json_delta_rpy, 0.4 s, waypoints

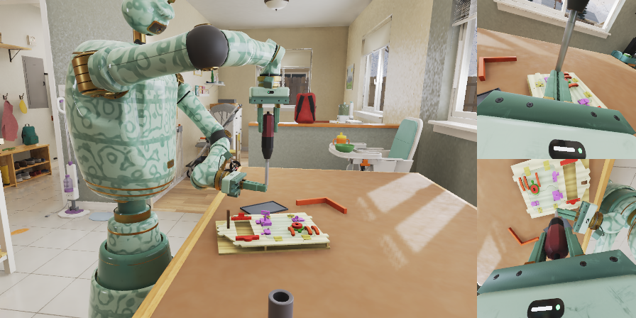R 483 -50 310, 0 1 -100, -96 -27 0, 34. L 471 -47 122, 98 -18 -8, -18 -98 0, 2. Base. Camera 536 -992 410, -15 97 -20, 99 15 0

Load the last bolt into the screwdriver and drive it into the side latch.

{"right": {"position": {"x": -0.2, "y": -0.4, "z": -1.5}, "rotation": {"roll": -0.1, "pitch": 0.1, "yaw": -0.1}, "grip": 0.22}, "left": {"position": {"x": 0.4, "y": -0.2, "z": 1.4}, "rotation": {"roll": 0.2, "pitch": -0.6, "yaw": 0.4}, "grip": 0.14}}
